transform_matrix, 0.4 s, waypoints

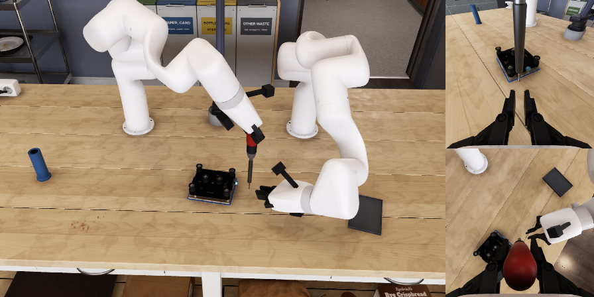R 482 114 294, -25 41 -87, 85 53 0, 34. L 518 159 95, -54 -72 -43, -80 60 0, 14. Camera 1351 71 936, -78 -4 -63, -4 100 -1
right matrix: -0.462 0.850 -0.254 0.482 0.743 0.527 0.413 0.114 0.484 0.002 -0.875 0.294; gripper: 0.034
left matrix: -0.260 -0.798 -0.544 0.518 -0.341 0.603 -0.722 0.159 0.904 -0.002 -0.428 0.095; gripper: 0.014

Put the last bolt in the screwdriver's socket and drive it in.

right matrix: -0.029 1.000 -0.012 0.450 0.867 0.031 0.497 0.097 0.497 0.004 -0.868 0.295; gripper: 0.000
left matrix: -0.259 -0.798 -0.544 0.534 -0.338 0.603 -0.723 0.226 0.905 -0.003 -0.426 0.125
